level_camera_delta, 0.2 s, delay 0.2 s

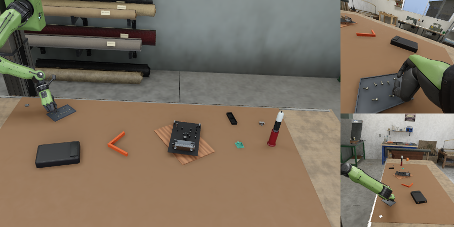R -631 1158 1526, 34 94 3, 22 -4 -97, 3, tips 17 34 106, 18 60 108, 6 44 74, -10 40 66. Base. Camera 1953, 3 60 80, 100 -4 0

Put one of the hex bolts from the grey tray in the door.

R511510501501500499501t500500500i501500500m500500500r500500500 B500500500
